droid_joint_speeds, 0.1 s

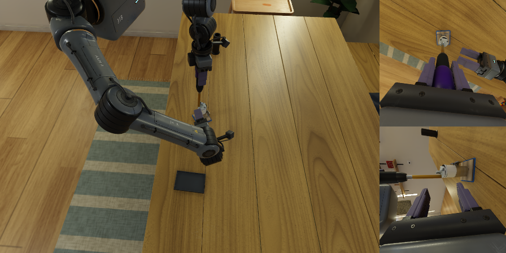R joints 77 41 -118 71 -37 74 -89, 437 -171 110, -46 83 -31, 38 -13 -92, 60. L joints 100 -4 -95 89 -85 10 38, 405 -93 249, 0 0 -100, 57 -82 0, 35. Torso joints 734. Base. Camera 617 -759 918, -21 54 -81, 93 36 0

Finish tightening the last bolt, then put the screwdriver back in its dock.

[0.00, 0.00, 0.00, 0.00, 0.00, 0.00, 0.00, 0.36, 0.00, 0.00, 0.00, 0.00, 0.00, 0.00, 0.00, 0.73, 0.000, 0.000, 0.000, 0.00]
